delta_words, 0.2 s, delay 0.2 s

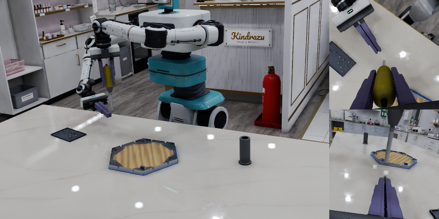R -316 654 1823, 57 23 -79, -81 0 -58, 2. L -288 491 1787, 1 100 0, 98 -1 21, 34. Base. Camera 721, -2 34 94, 100 7 0

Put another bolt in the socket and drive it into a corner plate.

R right 0 close 2 L left 21 down 6 away 22 cw 3 tipleft 1 close 10 B500500500
